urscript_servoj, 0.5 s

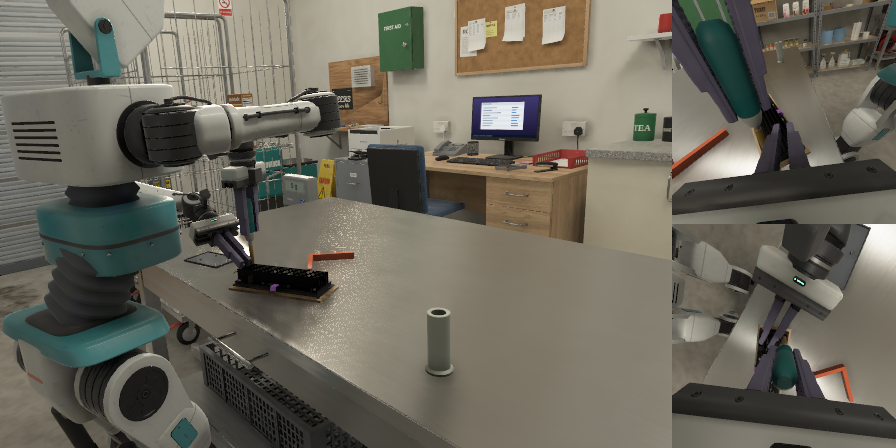R joints 92 17 -96 100 -89 84 -17, 405 -15 144, 0 0 -100, 98 18 0, 30. L joints 53 43 -85 99 -55 40 -82, 367 -20 67, -15 -87 -46, -98 18 0, 12. Torso joints 356. Base. Camera -490 -983 472, 77 59 -25, 59 -80 -6
servoj([1.6136, 0.2881, -1.6759, 1.7484, -1.5453, 1.4687, -0.2924]) # right
rq_move(195) # right
servoj([0.9214, 0.7561, -1.4755, 1.7212, -0.9571, 0.7042, -1.4239]) # left
rq_move(231) # left
set_torso([0.356])
set_base([0.000, 0.000, 0.0000])

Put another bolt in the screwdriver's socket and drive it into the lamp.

servoj([1.6109, 0.2864, -1.6812, 1.7470, -1.5503, 1.4675, -0.2913]) # right
rq_move(255) # right
servoj([0.9237, 0.7537, -1.4822, 1.7170, -0.9637, 0.7041, -1.4167]) # left
set_base([0.000, 0.000, 0.0001])
